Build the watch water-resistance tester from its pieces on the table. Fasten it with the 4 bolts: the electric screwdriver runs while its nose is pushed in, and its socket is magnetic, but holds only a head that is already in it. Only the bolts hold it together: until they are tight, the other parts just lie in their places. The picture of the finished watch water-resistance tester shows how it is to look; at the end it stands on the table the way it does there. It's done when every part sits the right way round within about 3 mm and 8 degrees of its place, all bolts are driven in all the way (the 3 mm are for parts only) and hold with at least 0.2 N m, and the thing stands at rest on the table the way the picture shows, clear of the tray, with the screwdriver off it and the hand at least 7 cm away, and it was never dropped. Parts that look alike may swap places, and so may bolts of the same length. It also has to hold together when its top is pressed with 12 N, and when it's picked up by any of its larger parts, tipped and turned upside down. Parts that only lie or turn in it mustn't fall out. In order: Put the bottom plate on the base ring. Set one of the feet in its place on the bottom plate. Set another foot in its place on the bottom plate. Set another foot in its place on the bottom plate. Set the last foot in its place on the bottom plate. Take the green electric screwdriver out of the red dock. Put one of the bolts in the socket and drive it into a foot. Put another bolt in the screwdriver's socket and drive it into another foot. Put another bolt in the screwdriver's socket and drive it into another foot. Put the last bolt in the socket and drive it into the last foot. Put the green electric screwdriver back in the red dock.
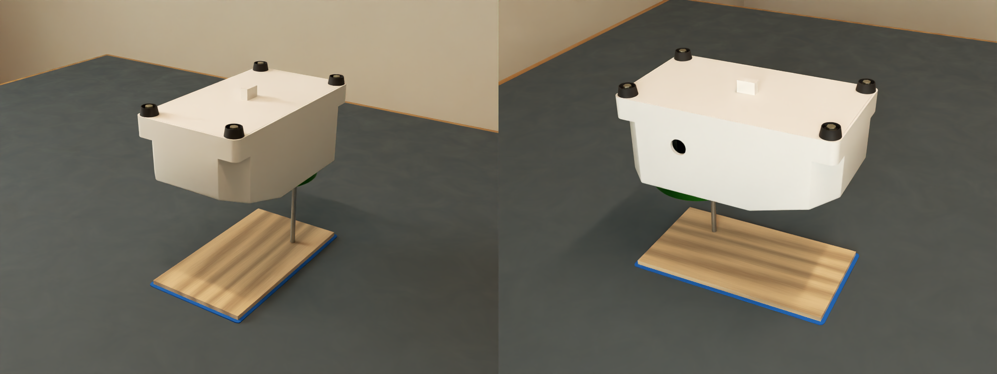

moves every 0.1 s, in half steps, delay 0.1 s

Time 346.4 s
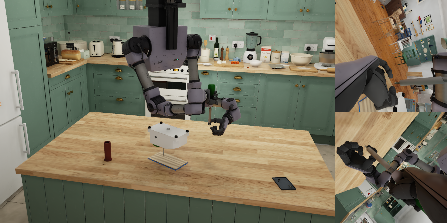C519 R578625657596511527471529591000t533578594i526610622m505537567r489531565l475527566e491640674 L563666657403495475481451585011t515472609i522436610m505457574r489460566l473462559e552649752

R444494513500518503500m501507492r500510487l498510478 L556516568523478497500
R424508519498524501500m501507492r500510487l498510478 L562514579526474497500
R411514519500528500500m501507492r500510487l498510478 L566512580527474499500
R408516519500530500500m501507492r500510487l498510478 L562510576527476499500
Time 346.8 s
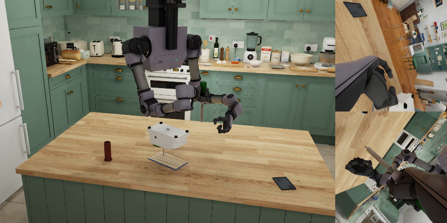C519 R565625659598512512485529595000t533578594i526610622m505537567r489531565l475527566e481645680 L576670670408502460467438571011t515472609i522436610m505457574r489460566l473462559e556650767

R412516518500530500500m501507492r500510487l498510478 L564510574529476498500
R418518519500528500500m501507492r500510487l498510478 L564510574529474498500
R434522514500522500500m501507492r500510487l498510478 L567508575529474498500
R459526507500512500500m501507492r500510487l498510478 L564506572526474497500
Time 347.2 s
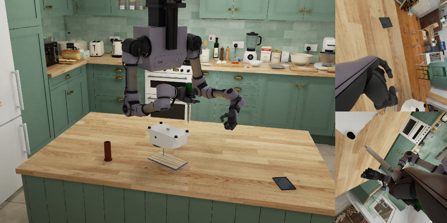C519 R547629663599512492505529596000t533578594i526610622m505537567r489531565l475527566e454651689 L589672686417514446455426550011t515472609i522436610m505457574r489460566l473462559e564647787

R481532502500506500500m501507492r500510487l498510478 L567504572528474496500
R494534499m501507492r500510487l498510478 L565506573529474498500
R499526498m501507492r500510487l498510478 L565508573529474498500
R500512497m501507492r500510487l498510478 L564510572527474499500
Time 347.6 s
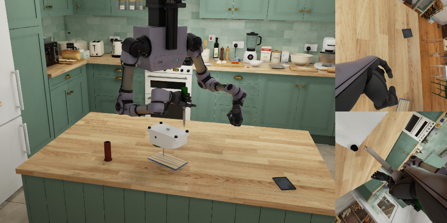C519 R544635663599511488509529595000t533578594i526610622m505537567r489531565l475527566e443650694 L604674701429528435447419524011t515472609i522436610m505457574r489460566l473462559e573637804

Rm501507492r500510487l498510478 L563508570526476497500
Rm501507492r500510487l498510478 L564508569528476496500
Rm501507492r500510487l498510478 L566508568529476498500
Rm501507492r500510487l498510478 L564510569529474498500
